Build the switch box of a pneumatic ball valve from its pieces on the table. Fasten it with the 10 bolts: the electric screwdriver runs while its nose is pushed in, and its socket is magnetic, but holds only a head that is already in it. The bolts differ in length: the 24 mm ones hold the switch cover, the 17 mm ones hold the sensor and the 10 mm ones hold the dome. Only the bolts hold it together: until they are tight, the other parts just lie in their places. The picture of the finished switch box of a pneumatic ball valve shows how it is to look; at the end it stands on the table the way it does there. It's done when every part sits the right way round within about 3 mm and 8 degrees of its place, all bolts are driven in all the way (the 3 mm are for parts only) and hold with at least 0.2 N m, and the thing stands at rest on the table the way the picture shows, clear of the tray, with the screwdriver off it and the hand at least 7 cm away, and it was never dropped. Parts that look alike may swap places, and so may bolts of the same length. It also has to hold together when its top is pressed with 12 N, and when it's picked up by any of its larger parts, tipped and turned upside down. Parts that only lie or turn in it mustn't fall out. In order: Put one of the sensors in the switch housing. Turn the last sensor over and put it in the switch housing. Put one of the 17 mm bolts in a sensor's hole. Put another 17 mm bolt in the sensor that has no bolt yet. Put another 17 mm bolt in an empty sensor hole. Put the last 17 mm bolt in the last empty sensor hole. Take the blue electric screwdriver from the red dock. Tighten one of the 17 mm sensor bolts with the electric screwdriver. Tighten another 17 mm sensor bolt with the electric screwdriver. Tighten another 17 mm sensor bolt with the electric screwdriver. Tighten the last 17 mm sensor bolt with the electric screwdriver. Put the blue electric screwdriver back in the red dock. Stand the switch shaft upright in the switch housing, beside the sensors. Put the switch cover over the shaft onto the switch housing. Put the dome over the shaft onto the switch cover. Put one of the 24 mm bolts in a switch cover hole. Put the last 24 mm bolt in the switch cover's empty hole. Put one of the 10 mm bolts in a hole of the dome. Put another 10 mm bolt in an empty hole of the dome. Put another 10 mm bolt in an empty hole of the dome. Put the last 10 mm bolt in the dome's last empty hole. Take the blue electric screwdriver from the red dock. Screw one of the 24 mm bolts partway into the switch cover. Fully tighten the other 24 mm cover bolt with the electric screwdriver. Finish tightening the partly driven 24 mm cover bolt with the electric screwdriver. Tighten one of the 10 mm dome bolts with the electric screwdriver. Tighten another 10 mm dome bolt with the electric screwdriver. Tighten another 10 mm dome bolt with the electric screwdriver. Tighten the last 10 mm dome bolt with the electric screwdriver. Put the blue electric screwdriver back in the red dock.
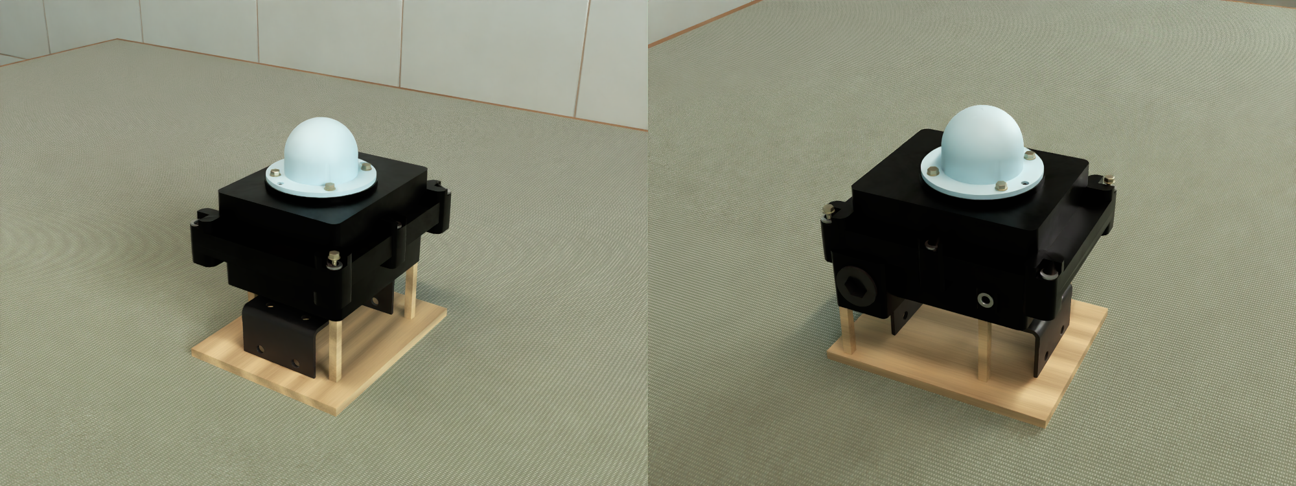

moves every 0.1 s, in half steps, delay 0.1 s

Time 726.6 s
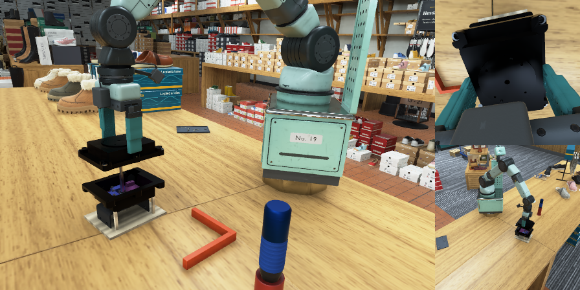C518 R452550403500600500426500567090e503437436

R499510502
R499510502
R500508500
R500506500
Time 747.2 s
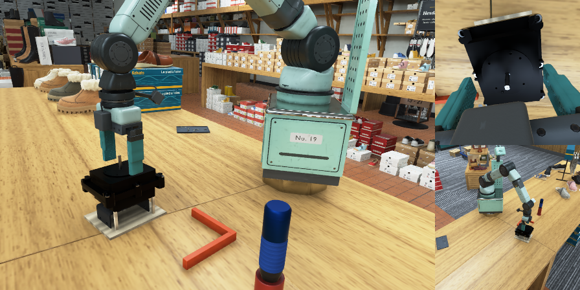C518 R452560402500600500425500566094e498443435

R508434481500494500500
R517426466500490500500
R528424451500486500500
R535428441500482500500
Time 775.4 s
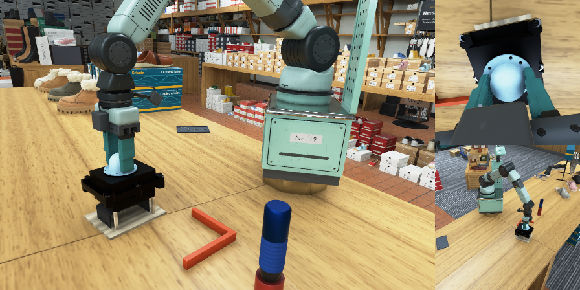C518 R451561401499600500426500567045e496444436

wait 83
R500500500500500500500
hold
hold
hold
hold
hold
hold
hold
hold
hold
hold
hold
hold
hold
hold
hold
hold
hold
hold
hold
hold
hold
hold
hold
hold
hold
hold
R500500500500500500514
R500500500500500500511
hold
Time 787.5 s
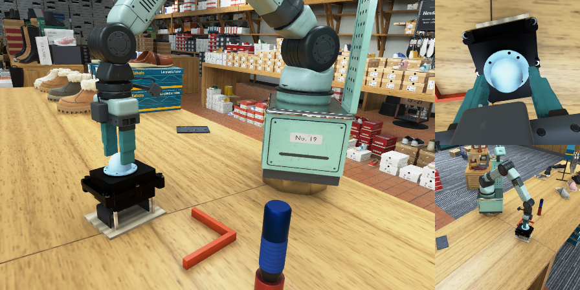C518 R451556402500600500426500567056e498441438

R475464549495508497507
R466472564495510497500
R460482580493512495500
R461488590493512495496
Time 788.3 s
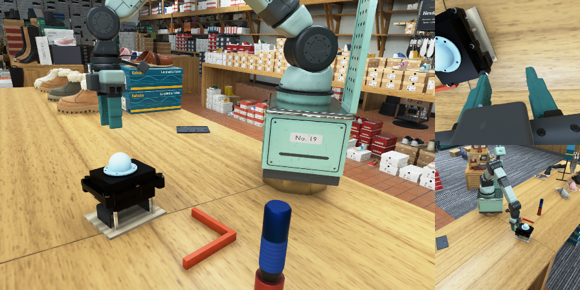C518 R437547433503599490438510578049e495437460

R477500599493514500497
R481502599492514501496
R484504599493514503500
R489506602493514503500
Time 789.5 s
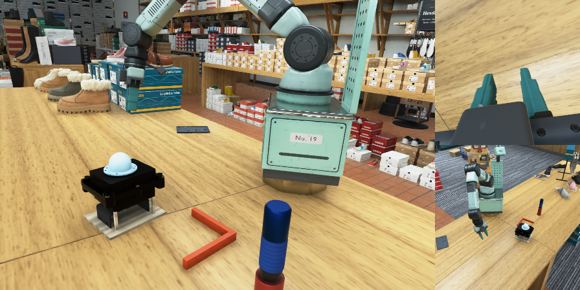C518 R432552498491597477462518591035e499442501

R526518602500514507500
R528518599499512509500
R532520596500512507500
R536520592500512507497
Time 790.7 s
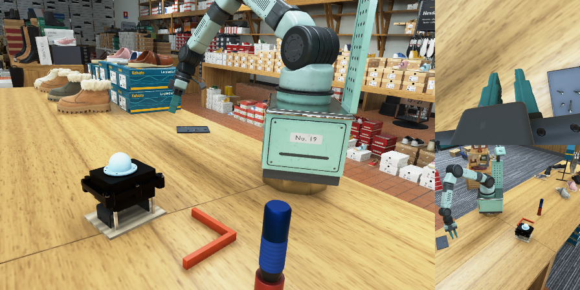C518 R458566556469594486487511599021e522450534

R566534576507512505500
R568536573507512505496
R568536570509512504500
R565534561508510503500
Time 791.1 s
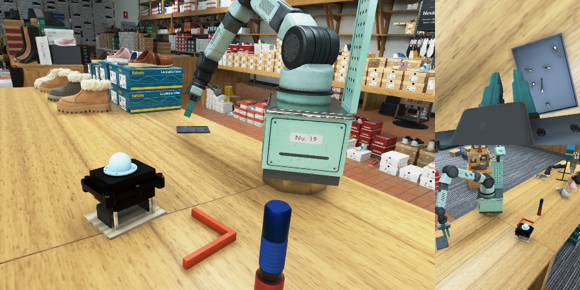C518 R472573572465593493496506600017e533455543

R559532552506510502500
R549530542506508502500
R534522529504506501500
R518512516503504500503
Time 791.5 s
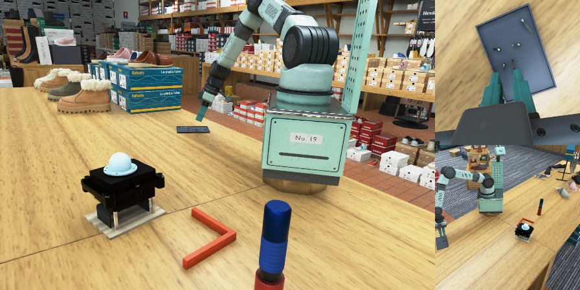C518 R483579582463593499502501600017e542460549

R508504506
R502502501
R500500500500500500497
hold
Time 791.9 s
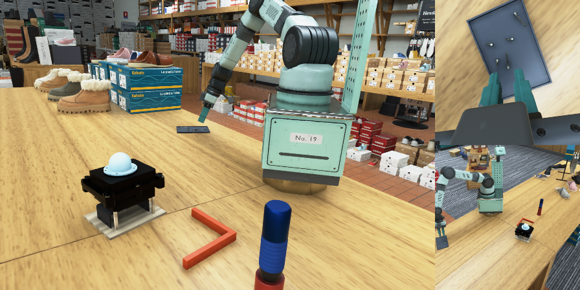C518 R485581584463593501504500600020e543462550

R500500500500500500497
R500500500500500500497
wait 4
R500500500500500500503
hold
hold
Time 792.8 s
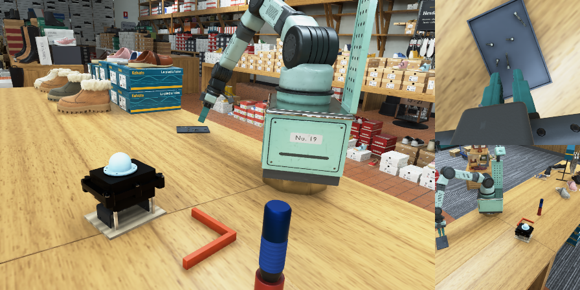C518 R485581584463593501504500600017e543462550

R500500500500500500497
hold
R500500500500500500497
hold
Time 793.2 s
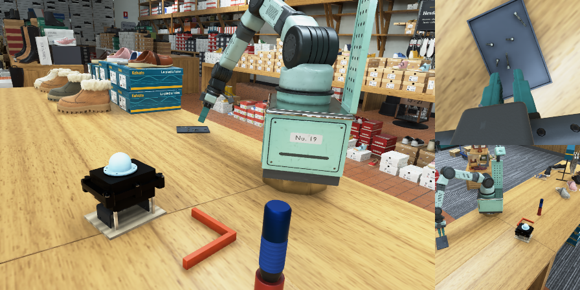C518 R485581584463593501504500600018e543462550

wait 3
R500500500500500500503
hold
R500500500500500500496
hold
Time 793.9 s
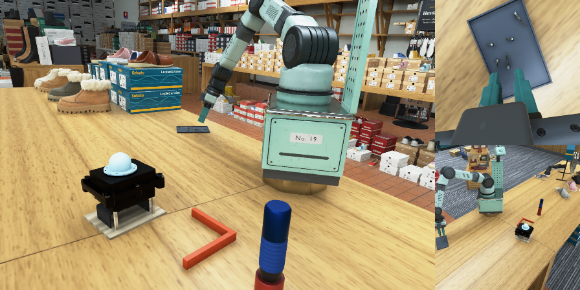C518 R485581584463593501504500600020e543462550

hold
hold
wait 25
R499500502501500506500
R497502500500500510500
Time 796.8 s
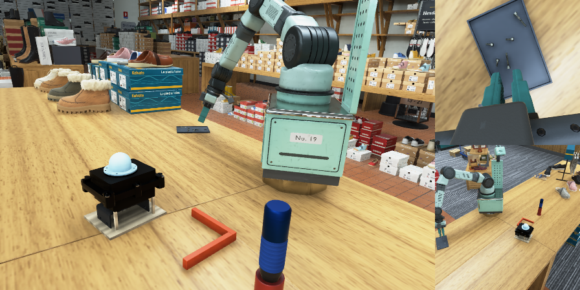C518 R485581584463593501504500600016e543462550

R496504499501500516500
R494506498501500523500
R493508500501500530500
R492508501501500533500
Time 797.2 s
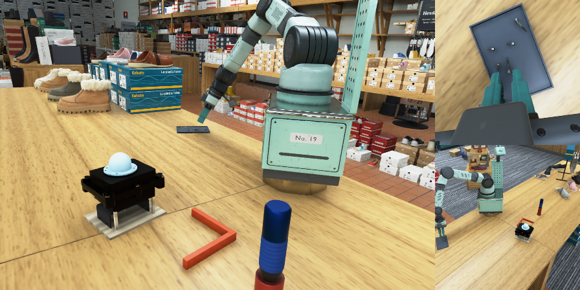C518 R484582584453588502504500600016e553466553

R492510501503502534500
R492512501503502534500
R492514501501500530500
R492516501500500524500
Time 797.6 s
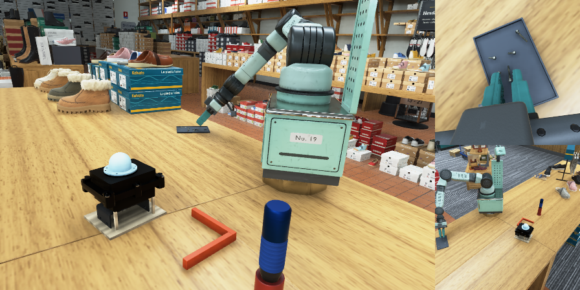C518 R482584584433575503505500600016e573482558

R493518500500500517500
R494516501502502511500
R497512500
R498508499
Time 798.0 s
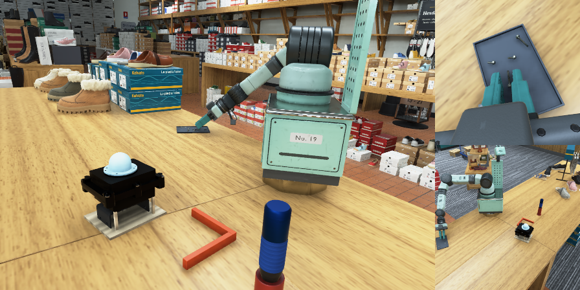C518 R481587584424565504505500600016e583496558

hold
hold
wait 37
R499502502
hold
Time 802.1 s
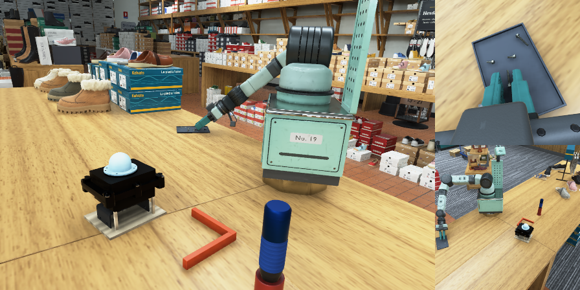C518 R480588584424565504505500600016e583498558

R497504500
R497506500
R497506500
R497504500
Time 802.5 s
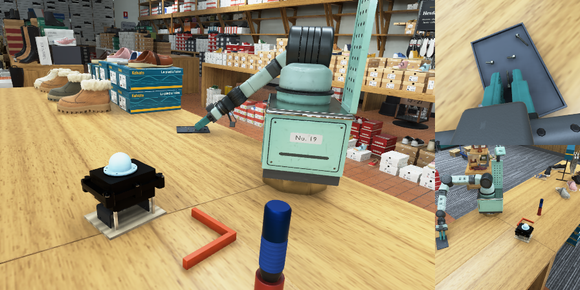C518 R480589585424565504505500600016e582499558

hold
hold
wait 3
R500500500500500500497
hold
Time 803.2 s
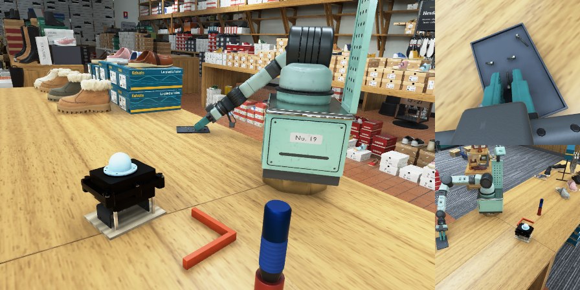C518 R480589585424565504505500600016e582499558

R500500500500500500497
R500500500500500500497
hold
R500500500500500500497
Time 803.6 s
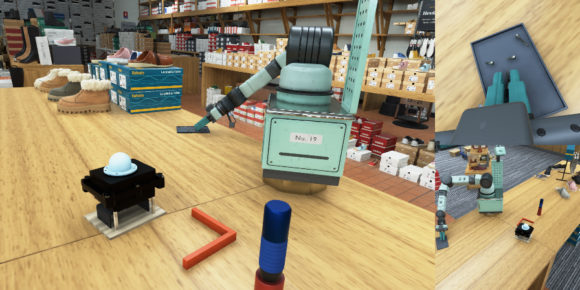C518 R480589585424565504505500600010e582499558

hold
hold
hold
R500502500
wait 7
Re510514497
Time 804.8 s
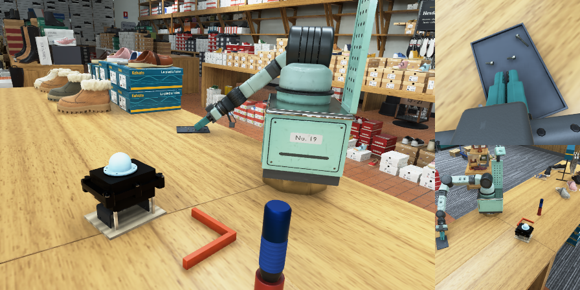C518 R480589585424564504505500600006e582499558

hold
hold
hold
hold
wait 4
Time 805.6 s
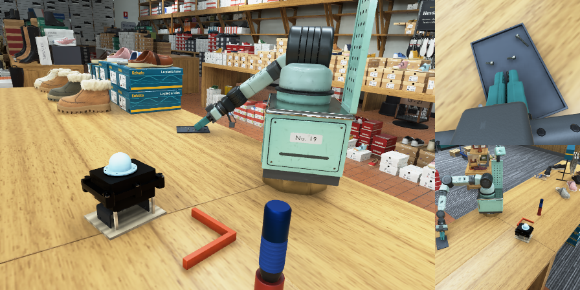C518 R480589585424564504505500600006e584501557

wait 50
R500500500
R500496500
R495488494497498498500
R485478487494498498500
R471470472489496495500
R460468457484494491500
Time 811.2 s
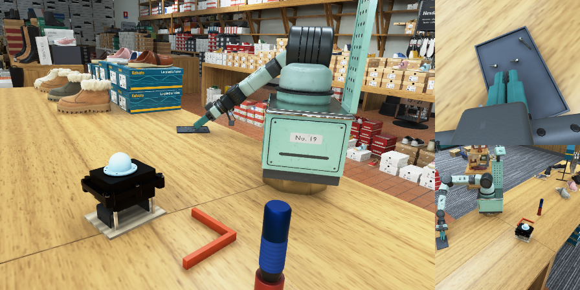C518 R478587583424565502504502600006e582498558

R446466442476492488500
R439468430473492486500
R437468423473494483500
R436470418472494480500
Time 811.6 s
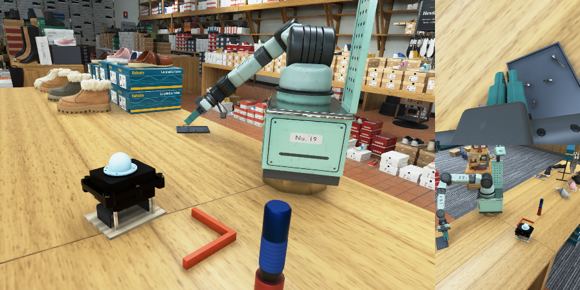C518 R468580572430570488500517599006e568486559

R440472416473494479500
R445474415476496478500
R450476415479498478500
R451476411479498475500
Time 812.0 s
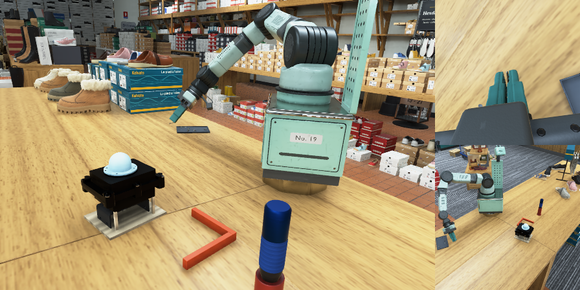C518 R455574554442576472501535594006e548474555

R454476409480498473500
R457476408482500473500
R463478407485502472500
R468478404485502472500
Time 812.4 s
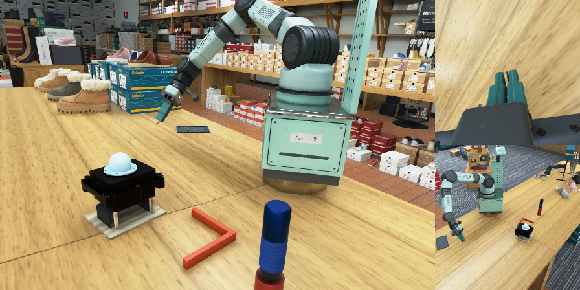C518 R447570537455581461507546588006e529465546

R474480405486504471500
R475480401488504469500
R478482403489506470500
R482482401492506470500
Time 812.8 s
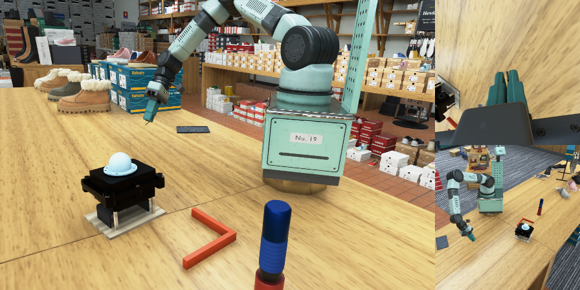C518 R440565516472584454520552583006e513458533

R487482400493508468500
R490482397493508468500
R495484401496510470500
R499484398498510469500
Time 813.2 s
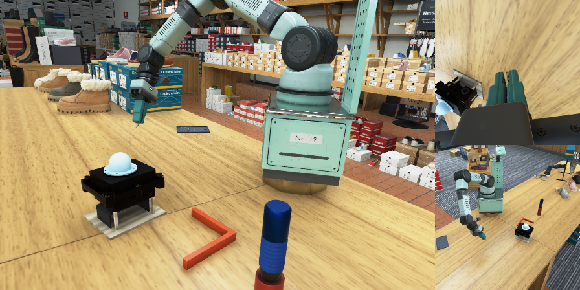C518 R437561492491586449539550578006e501454519

R504486395499510467500
R508488395500512468500
R513490396502512470500
R516490398505512469500
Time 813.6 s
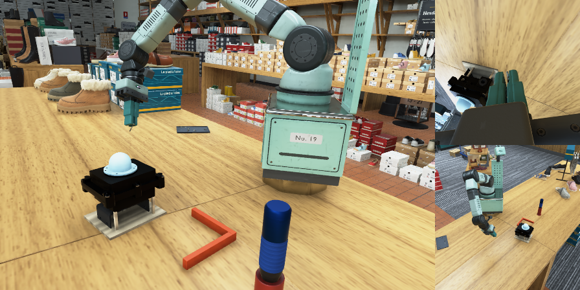C518 R438558470507586449555539574006e493451503

R520490396506514467500
R523494399508514469500
R529496400506514470500
R530500406508514471500
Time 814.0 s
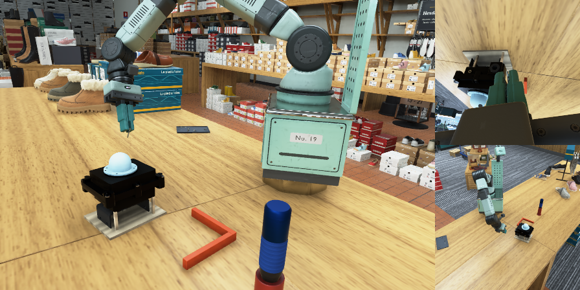C518 R442556449522585452569521569006e488450487

R529504418509512474500
R526512433507510480500
R520516455505508486500
R511516474501504491500
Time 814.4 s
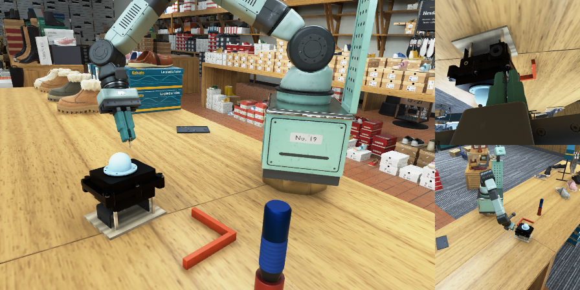C518 R448556433532583454577505564006e485451475

R504514491
R501510496
R500506500500500500500
R500502500
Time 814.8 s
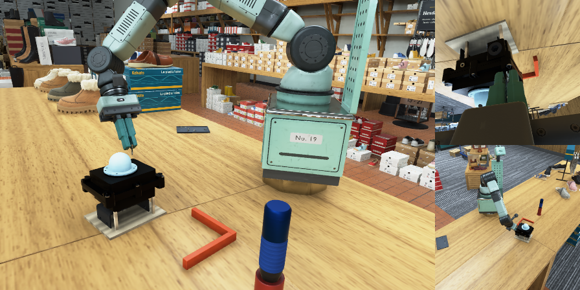C518 R450560428535581454579500561006e483454473

hold
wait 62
R501502498
R503502495
R506504492
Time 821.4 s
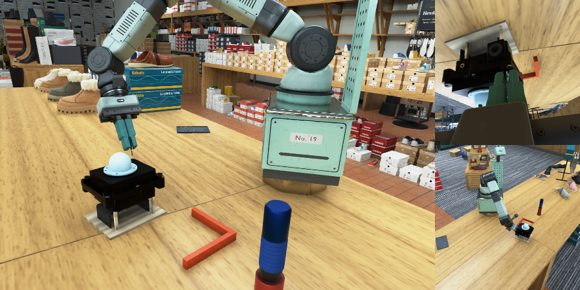C518 R450560428535581454579500561006e483454473

R507504493
R509504491
R509504491
R507504493
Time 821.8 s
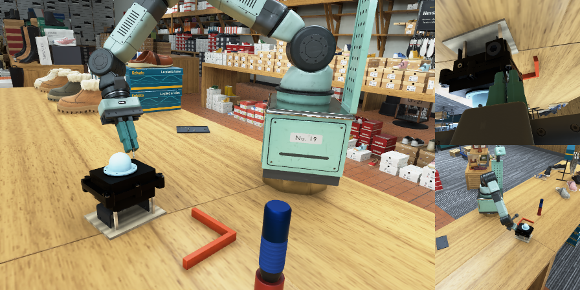C518 R451561426535581454579500561006e483454472

R503504495
R502506497
R501506498
R500506500
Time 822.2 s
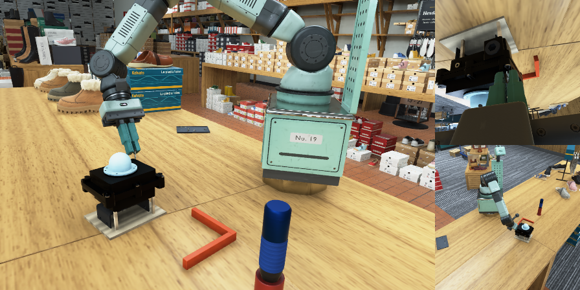C518 R453562425536581454579500562006e483454472

hold
R500504500
hold
R500502500
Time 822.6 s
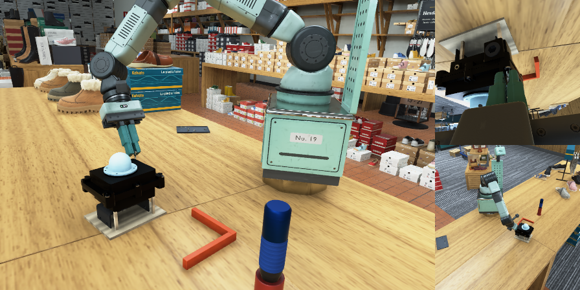C518 R453563425535581454579500561006e483455472

hold
R500502500
hold
hold
hold
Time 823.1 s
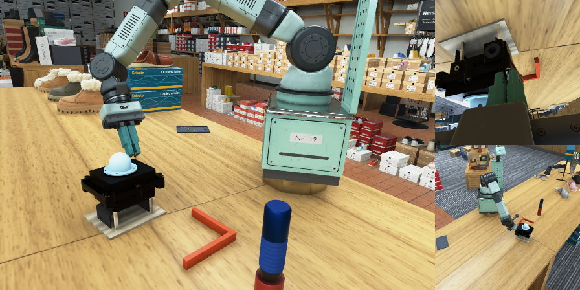C518 R453563425535581454579500561006e483455472

R500502500
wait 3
R500502500
hold
hold
